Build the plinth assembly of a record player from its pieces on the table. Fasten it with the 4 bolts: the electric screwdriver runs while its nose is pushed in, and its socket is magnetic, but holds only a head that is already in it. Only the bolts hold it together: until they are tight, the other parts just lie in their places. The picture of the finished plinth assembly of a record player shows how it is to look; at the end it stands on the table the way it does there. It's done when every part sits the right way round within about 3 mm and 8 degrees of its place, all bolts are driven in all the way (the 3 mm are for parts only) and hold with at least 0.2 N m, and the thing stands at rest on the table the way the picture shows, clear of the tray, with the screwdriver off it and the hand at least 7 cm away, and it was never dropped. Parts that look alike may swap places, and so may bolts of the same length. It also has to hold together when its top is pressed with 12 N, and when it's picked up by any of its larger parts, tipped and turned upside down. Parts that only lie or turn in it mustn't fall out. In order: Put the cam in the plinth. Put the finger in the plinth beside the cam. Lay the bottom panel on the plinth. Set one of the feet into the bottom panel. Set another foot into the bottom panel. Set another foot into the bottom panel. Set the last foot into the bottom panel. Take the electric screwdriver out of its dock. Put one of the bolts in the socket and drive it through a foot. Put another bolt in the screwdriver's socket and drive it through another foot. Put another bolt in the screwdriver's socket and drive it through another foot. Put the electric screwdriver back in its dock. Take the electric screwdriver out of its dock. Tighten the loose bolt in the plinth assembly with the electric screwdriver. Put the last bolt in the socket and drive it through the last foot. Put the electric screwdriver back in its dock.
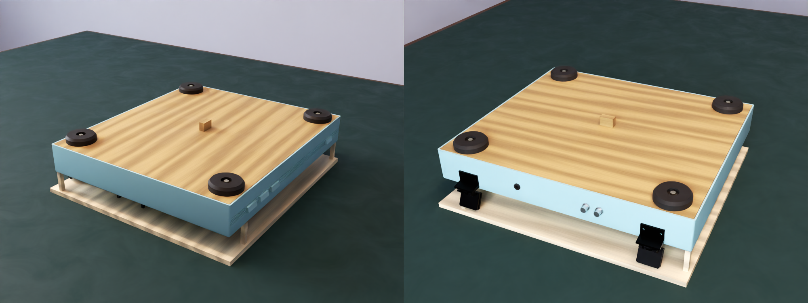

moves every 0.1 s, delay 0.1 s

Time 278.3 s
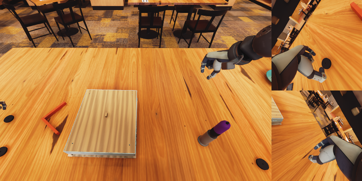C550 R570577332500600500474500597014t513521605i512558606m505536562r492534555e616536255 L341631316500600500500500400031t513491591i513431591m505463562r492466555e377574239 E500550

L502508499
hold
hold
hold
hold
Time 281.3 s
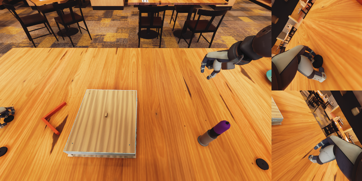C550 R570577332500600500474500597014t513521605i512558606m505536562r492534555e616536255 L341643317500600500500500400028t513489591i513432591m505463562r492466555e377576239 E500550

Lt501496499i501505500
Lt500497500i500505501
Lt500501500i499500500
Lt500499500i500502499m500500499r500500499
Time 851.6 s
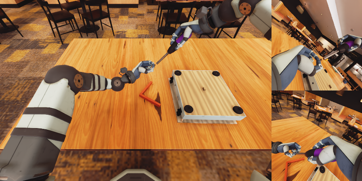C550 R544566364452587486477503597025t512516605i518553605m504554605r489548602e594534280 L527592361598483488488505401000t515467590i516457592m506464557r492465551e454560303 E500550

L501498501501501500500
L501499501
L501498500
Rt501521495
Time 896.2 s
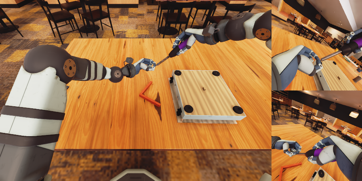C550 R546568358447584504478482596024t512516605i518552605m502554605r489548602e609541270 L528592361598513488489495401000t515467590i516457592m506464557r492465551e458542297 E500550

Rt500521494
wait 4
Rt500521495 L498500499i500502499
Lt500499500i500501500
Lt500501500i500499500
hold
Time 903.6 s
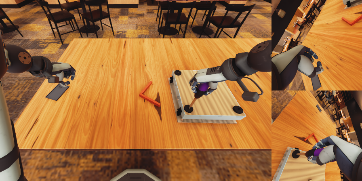C550 R563586317515599508414509549024t512517605i518552605m503555605r489548602e619541252 L436589332500600500475500403004t514473590i515448591m506464562r492466555e466511265 E500550

hold
Rt500521494
hold
hold
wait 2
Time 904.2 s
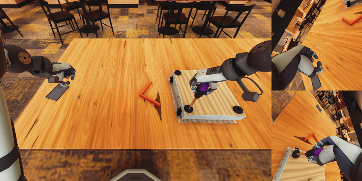C550 R563586317515599508414509549024t512517605i518552605m504555605r489548602e619541252 L436589332500600500475500403004t514473590i515448591m506464562r492466555e466511265 E500550

hold
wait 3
Rt501521494
hold
hold
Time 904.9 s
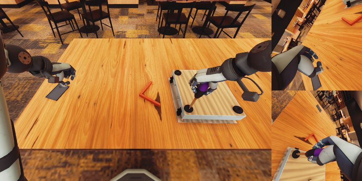C550 R563586317515599508414509549024t513517605i518552605m504555605r489548602e619541252 L436589332500600500475500403004t514473590i515448591m506464562r492466555e466511265 E500550

hold
hold
hold
hold
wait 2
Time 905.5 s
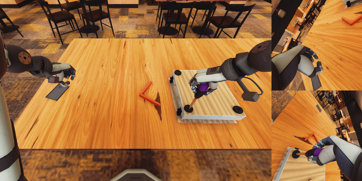C550 R563586317515599508414509549024t513517605i518553605m504555605r489548602e619541252 L436589332500600500475500403004t514473590i515448591m506464562r492466555e466511265 E500550

hold
hold
hold
hold
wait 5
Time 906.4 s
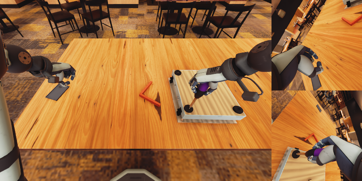C550 R563586317515599508414509549024t513517605i518553605m504555605r489548602e619541252 L436589332500600500475500403004t514473590i515448591m506464562r492466555e466511265 E500550

R499499500e501503504
R499501501t501520495
R500502501
R499502500
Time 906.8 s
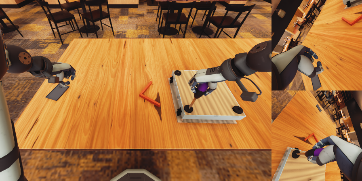C550 R563587318515599508414509549024t514517605i518553605m504555605r489548602e619542253 L436590332500600500474500403004t514473590i515448591m506464562r492466555e466511265 E500550

R499501499m500489495
R499501498 L499499499
R499501498
R499501499
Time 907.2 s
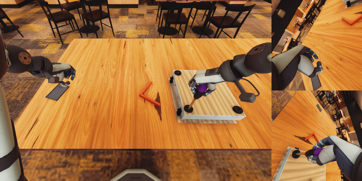C550 R563588318515599508414509549024t514517605i518553605m504555605r489548602e620543253 L436589332500600500475500403004t514473590i515448591m506464562r492466555e466511265 E500550

R499502499
R499499499t499521495
hold
hold
hold
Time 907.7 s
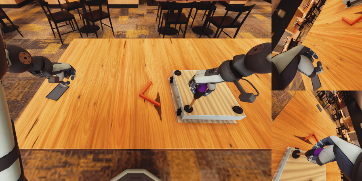C550 R563588318515599508414509549024t513517605i518552605m504555605r489548602e620543253 L436590332500600500475500403004t514473590i515448591m506464562r492466555e466511265 E500550

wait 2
R499498500
R499497500
R499497500
hold
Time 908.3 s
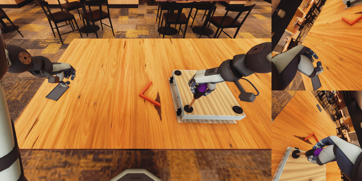C550 R563588318515599508414509550024t513517605i518553605m504555605r489548602e619542253 L436589332500600500475500403004t514473590i515448591m506464562r492466555e466511265 E500550

R499497499
hold
hold
hold
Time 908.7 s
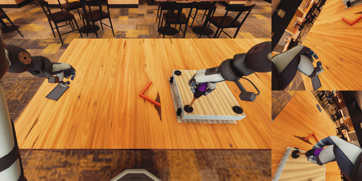C550 R563588319515599508414509549024t513517605i518553605m504555605r489548602e619542253 L436589332500600500475500403004t514473590i515448591m506464562r492466555e466511265 E500550

hold
hold
hold
hold
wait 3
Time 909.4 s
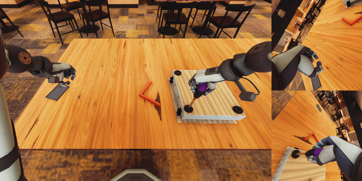C550 R563588318515599508414509549024t513517605i518553605m504555605r489548602e619542253 L436589332500600500475500403004t514473590i515448591m506464562r492466555e466511265 E500550

hold
hold
hold
hold
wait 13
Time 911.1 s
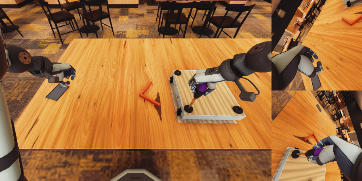C550 R563588319515599508414509549024t513517605i518553605m504555605r489548602e619542253 L436589332500600500475500403004t514473590i515448591m506464562r492466555e466511265 E500550

Rm500489496
hold
hold
hold
hold
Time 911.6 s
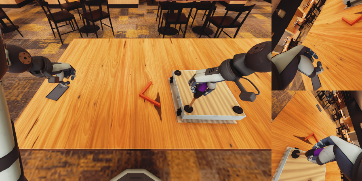C550 R563588318515599508414509549024t513517605i518553605m503555605r489548602e619542253 L436589332500600500475500403004t514473590i515448591m506464562r492466555e466511265 E500550

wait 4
Rt499520494
hold
hold
hold
R499499498
R499500498
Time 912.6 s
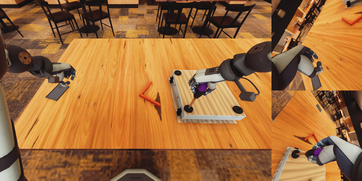C550 R563588318515599508414509549024t513517605i518553605m503555605r489548602e619542253 L436589332500600500475500403004t514473590i515448591m506464562r492466555e466511265 E500550

R499501499
R499501499
R499501498t498520495
R499500498m501488495
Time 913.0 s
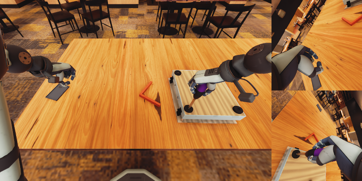C550 R563589318515599508414509549024t513517605i518553605m503555605r489548602e620543253 L436589332500600500475500403004t514473590i515448591m506464562r492466555e466511265 E500550

R499500499
R499500499
R499501499
R499501499
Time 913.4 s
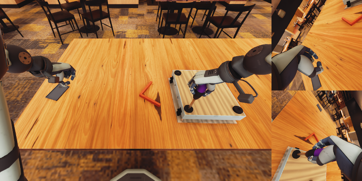C550 R563590318515599508414509549024t512517605i518552605m503555605r489548602e620543253 L436589332500600500475500403004t514473590i515448591m506464562r492466555e466511265 E500550

R500501499t500521495
R500501499
hold
R499498498
R499497498
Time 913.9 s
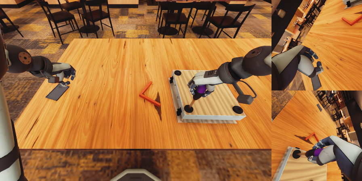C550 R563590318515599508414509549024t512517605i518552605m503555605r489548602e620544253 L436589332500600500475500403004t514473590i515448591m506464562r492466555e466511265 E500550

hold
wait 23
Rt501521495
hold
hold
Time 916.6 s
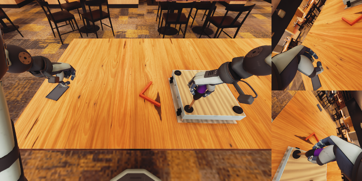C550 R563590318515599508414509549024t513517605i518552605m503555605r489548602e620544253 L436589332500600500475500403004t514473590i515448591m506464562r492466555e466511265 E500550

hold
hold
hold
hold
hold
hold
hold
hold
Rt499520495
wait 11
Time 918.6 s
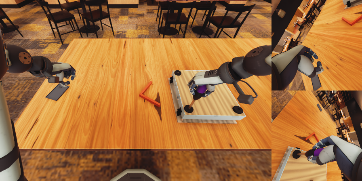C550 R563590318515599508414509549024t513517605i518553605m503555605r489548602e620543253 L436589332500600500475500403004t514473590i515448591m506464562r492466555e466511265 E500550

hold
hold
hold
hold
hold
hold
Rt499520494i499493498
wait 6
R498499499
R498501499
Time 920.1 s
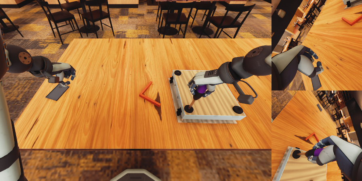C550 R563590318515599508414509549024t513517605i518553605m503555605r489548602e620543253 L436589332500600500475500403004t514473590i515448591m506464562r492466555e466511265 E500550

R498502499
R499503499
R499503499
R500503499m501489495
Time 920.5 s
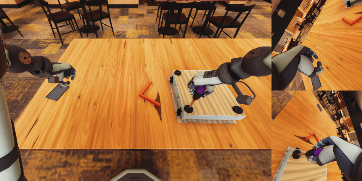C550 R563591318515599508414509549024t513517605i518553605m503555605r489548602e620544253 L436589332500600500475500403004t514473590i515448591m506464562r492466555e466511265 E500550

hold
hold
hold
hold
Re499496497
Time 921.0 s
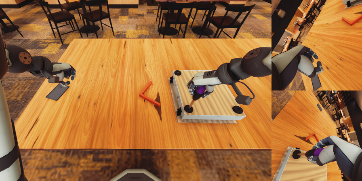C550 R563591319515599508414509549024t513517604i518552605m503554605r489548602e620544253 L436590332500600500475500403004t514473590i515448591m506464562r492466555e466511265 E500550

R500504499t500530490i499488496m501487494
R500507498t502537486i499484494m501485493
R500509498t502539484i499482493m501483492
R500509499r500498500
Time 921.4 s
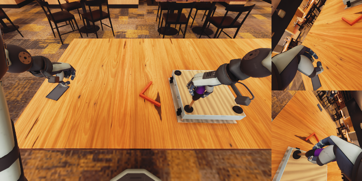C550 R562592318515599508413509549023t512517605i517551605m504554605r489548602e620543253 L436589332500600500475500403004t514473590i515448591m506464562r492466555e466511265 E500550

R501509499
Ri500484494m499484493
R502509500t504540484i500485494
hold
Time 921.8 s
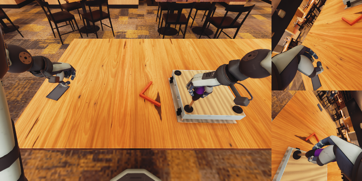C550 R562592319515598509414509549023t511516605i518550605m505554604r489547602e620543253 L437589332500600500475500403004t514473590i515448591m506464562r492466555e466511266 E500550

Rt506540483i498483492m500487496
R501510499
R501509499
Ri495485493
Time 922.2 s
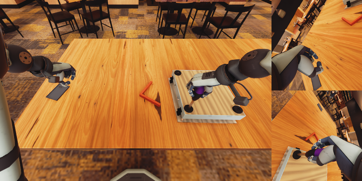C550 R562592319515598509414509549021t513517605i522548604m504554605r489547602e620543254 L436589332500600500475500403004t514473590i515448591m506464562r492466555e466511266 E500550

hold
Rr501497498
Ri499482492
R502509500r501497499
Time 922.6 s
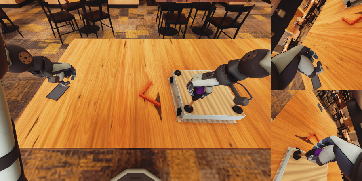C550 R562592319515599508414509549022t514518604i517551605m503554605r489546602e620543254 L437589332500600500475500403004t514473590i515448591m506464562r492466555e466511266 E500550

R502509499r501496499
Ri493489495
hold
R501509499r500498499
